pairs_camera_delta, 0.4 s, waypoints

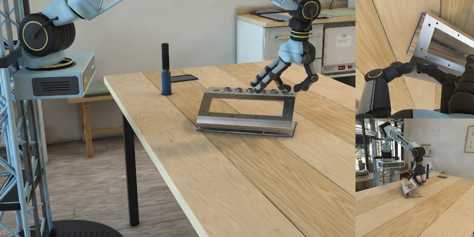R 381 -93 1745, -4 92 40, -100 -2 -7, 7, tips 0 -16 158, 30 123 158, 0 14 160, -30 124 158. Camera 579, -3 -95 -31

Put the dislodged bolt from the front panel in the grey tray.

position x=+1 y=+9 z=+3 grip=-2 thumb thumb_x=+0 thumb_y=+1 thumb_z=-1 index index_x=+0 index_y=-7 index_z=+6 middle middle_x=+0 middle_y=-1 middle_z=-1 ring ring_x=+0 ring_y=-9 ring_z=+6
